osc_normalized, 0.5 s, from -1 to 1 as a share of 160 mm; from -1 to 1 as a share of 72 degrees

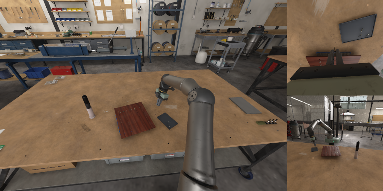R 673 -40 871, -7 20 -98, -94 -35 0, 6. Base. Camera 19 142 1455, 80 -7 -60, -9 -100 0

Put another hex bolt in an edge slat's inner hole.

[0.184, 0.402, 0.005, 0.398, 0.053, -0.314, 0.99, 0.000, 0.000, 0.000]
